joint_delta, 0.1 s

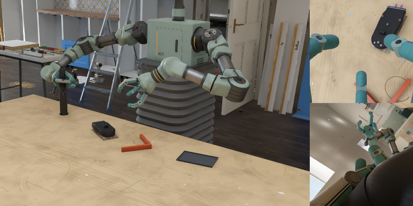R joints 35 73 -61 75 -29 92 -56, 434 -360 185, 24 97 0, -97 24 0, 26, tips 0 27 135, 14 13 156, -16 8 156. L joints 55 46 -58 126 -132 64 -100, 482 54 206, 38 -70 -60, -89 -45 -3, 70, tips 0 43 146, 37 -21 145, -37 -22 145. Torso joints 354. Base. Camera 1760 1157 689, -77 -57 -29, -60 80 3

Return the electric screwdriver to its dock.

R493486497481490506485502t508508493i498496500m500497499 L500500500500500501500499t500500500i500500500m500500500 B500500500
